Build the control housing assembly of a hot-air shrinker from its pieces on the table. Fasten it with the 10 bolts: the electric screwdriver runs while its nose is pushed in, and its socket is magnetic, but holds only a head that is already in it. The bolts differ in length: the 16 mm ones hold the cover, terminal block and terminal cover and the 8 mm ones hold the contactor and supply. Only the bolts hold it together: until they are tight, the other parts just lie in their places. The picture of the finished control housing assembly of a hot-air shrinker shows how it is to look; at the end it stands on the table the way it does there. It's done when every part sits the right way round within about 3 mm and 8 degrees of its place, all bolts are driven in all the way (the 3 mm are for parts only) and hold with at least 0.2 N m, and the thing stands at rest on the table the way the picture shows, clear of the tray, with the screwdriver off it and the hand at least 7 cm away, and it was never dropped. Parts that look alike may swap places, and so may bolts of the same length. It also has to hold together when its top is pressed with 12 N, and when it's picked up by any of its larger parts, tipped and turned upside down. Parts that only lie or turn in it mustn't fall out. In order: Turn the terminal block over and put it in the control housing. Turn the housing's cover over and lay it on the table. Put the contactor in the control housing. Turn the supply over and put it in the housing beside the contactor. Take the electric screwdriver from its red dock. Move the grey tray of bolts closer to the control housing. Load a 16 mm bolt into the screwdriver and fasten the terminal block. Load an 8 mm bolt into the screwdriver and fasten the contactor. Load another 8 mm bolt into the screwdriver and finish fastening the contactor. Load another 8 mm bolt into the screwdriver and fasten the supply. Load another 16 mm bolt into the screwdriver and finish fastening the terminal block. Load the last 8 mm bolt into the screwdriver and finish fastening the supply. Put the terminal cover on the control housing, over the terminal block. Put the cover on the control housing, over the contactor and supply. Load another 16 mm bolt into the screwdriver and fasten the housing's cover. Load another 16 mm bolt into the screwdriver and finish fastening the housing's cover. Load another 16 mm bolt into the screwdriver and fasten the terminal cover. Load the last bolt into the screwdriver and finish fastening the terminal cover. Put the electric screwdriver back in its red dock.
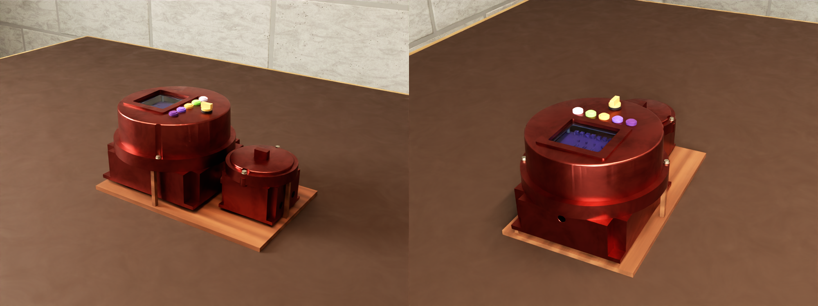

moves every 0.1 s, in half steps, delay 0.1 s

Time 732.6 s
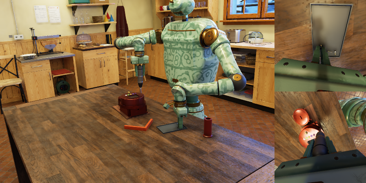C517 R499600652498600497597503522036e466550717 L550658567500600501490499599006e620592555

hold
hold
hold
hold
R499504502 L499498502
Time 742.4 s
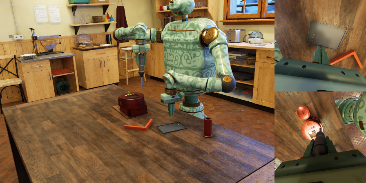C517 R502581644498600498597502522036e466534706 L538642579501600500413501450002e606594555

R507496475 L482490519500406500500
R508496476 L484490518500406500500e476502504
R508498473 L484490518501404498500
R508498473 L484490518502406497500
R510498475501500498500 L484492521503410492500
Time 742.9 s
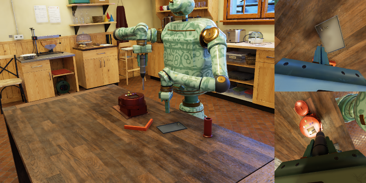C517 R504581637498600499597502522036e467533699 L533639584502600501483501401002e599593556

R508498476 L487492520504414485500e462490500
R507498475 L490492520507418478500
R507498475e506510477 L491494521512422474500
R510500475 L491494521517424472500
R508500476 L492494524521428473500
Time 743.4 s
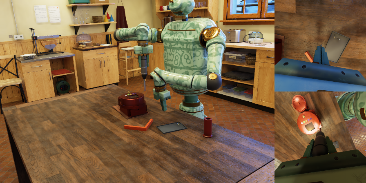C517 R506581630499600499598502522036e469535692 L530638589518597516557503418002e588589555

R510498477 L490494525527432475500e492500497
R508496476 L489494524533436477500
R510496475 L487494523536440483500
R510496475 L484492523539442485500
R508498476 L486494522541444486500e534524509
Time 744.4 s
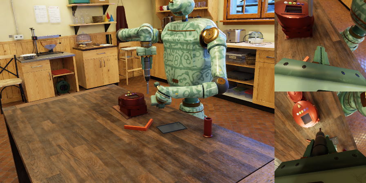C517 R510581616499600500597501522036e474534678 L521634601481553583598504520002e603598559

R508498476 L476490514541442516500
R508496476 L476490512541442519500
R508496476501498498500 L478492508535446520500
R508498476 L481494505532452517500
R510498475 L486494505523464513500
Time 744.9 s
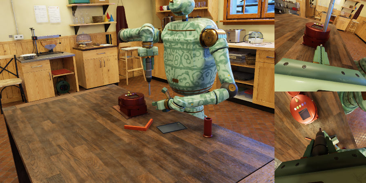C517 R512582609500600500597500523036e478534672 L515632603435518574575501566002e620610577

R507498475 L492494504514478508500
R506500477 L498496503506488505500
R506504479
R504508488
R502512497
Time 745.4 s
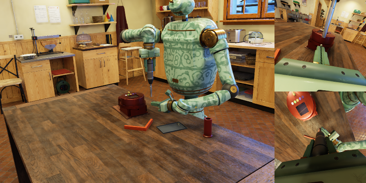C517 R514583603499600500597500523036e481536667 L514632603427510567567499574002e623612583

R502510501
R503508502
R502506501e499516502
R500506503
L499498502
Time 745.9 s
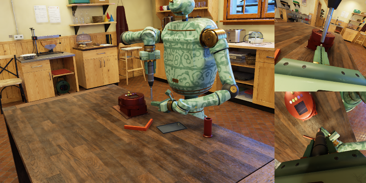C517 R514586603499600500597501523036e481539667 L514632603427510567568499574002e623612583

hold
hold
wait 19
R503500500
R504504498
R504504498
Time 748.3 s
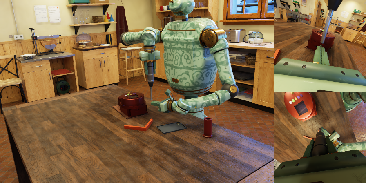C517 R514587603500600500597500523036e481540667 L514632603427510567568499574002e623612583

R501502498
R500500500
R500500503
R500502503
R502504501
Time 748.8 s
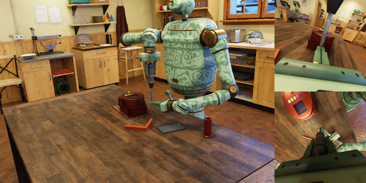C517 R514588603499600500597501523036e481541667 L514632603427510567568499574002e623612583

R502502501500478500500
R502500501500444500500
R502498501500426500500
R502498501500420500500
R502498501498422499500e504538498
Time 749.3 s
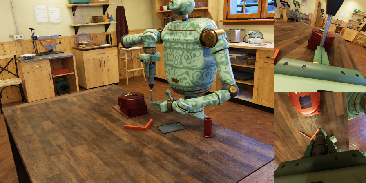C517 R514589603499600500580501560036e482545667 L514632603427511567568499574002e623612583

R502498501500422497500
R500498500501422498500
R502498501500422500500
R502498501498468499500
R502498501500532500500e497494500
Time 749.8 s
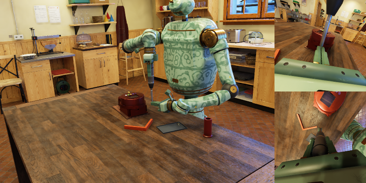C517 R514589603499600500522501598036e483552666 L514632603427511567568499574001e623612582

R502498501501570498500
R503498500500580500500
R503496500498580499500
R502498501498578499500e496474505
R502498501498578499500
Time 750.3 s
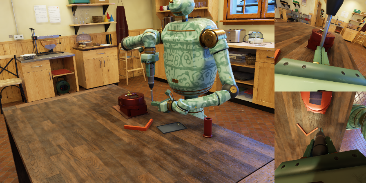C517 R514589603499600500576501565036e481545667 L514632603427510567568499574001e623612583

R502496501500578500500
R502496501501556498500 L502498501
R502494501498522499500
R500494503498504499500
hold
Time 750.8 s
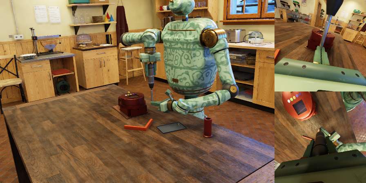C517 R514589603500600499597501523036e481540667 L514632603427510567568499574002e623612583

hold
hold
hold
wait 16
L500502500500500500515
L500502500500500500507
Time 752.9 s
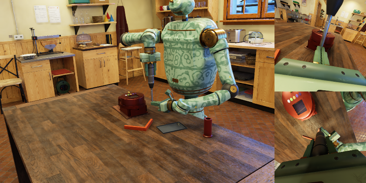C517 R514589603500600499597500523036e481540668 L514632603427510567568499574003e623612583

hold
hold
R502494501 L503498500
R502484501 L512502491
R499468502 L521506486496504499500
R487450507 L528508487483522492500
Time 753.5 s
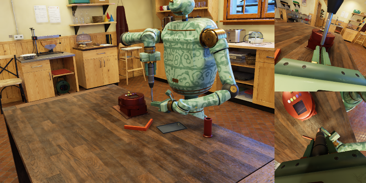C517 R514587603500600500597500523036e481538668 L515632602427511568568499573008e624611582

R466444514e488468519 L530508491473542486500
R434462522501502498500 L532510492464554482500
R410486531 L532510492459558481500
R402494538 L533510490458560482500e435456437
R404494539503500500500 L536510490457562484500
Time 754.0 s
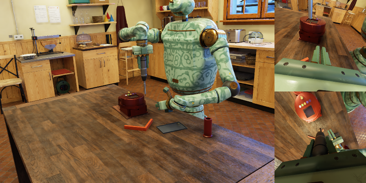C517 R499578609501600500597499522036e474535678 L523635599463540584592505538008e613601562

R405494537 L535508484455560490500
R403496536 L533508480452560496500
R406500536500500500500e484520540 L532510479453562502500
R420508531 L529508479454562507500
R452530519 L526508477456562511500e465484490
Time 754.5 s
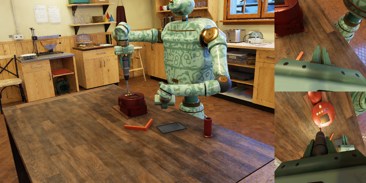C517 R473578618502600501597498523036e469538689 L532638595508574567598506482008e599591554

R485546506 L523508477456562514500
R500540500 L523508477460564519500
R501522498 L522508479464564523503
R504514501 L520510480469568527503e515510507
R504510501 L517510478475570529493
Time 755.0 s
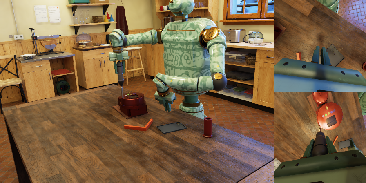C517 R469587620502600501597498523036e469545690 L538640589519595525570505429011e597591553

L516510479479572530500
R502498501501500498500 L519512482483576528500
L522514482489580524500e555518510
L524514483492584517500
L525516484495586509500
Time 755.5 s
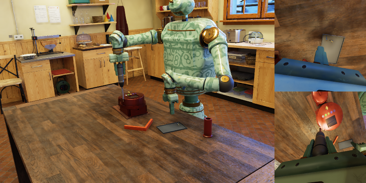C517 R469589620502600502597497523036e469546690 L543644583503600503505502400000e609595556

L524516486499582504500
L519514489500564500500
L515514491500544500500
L508518496500524500500
L506520499500510500500
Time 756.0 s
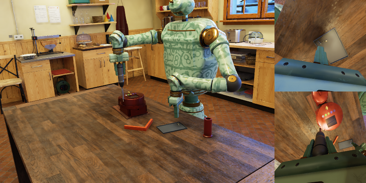C517 R469589620502600502597497523036e469546690 L547648580501600501448501414000e615594555

hold
L502502501
hold
hold
hold
hold
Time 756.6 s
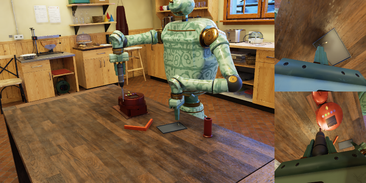C517 R469589620502600502597497523036e469546690 L548650580501600501447501415000e616594556

hold
hold
hold
hold
hold
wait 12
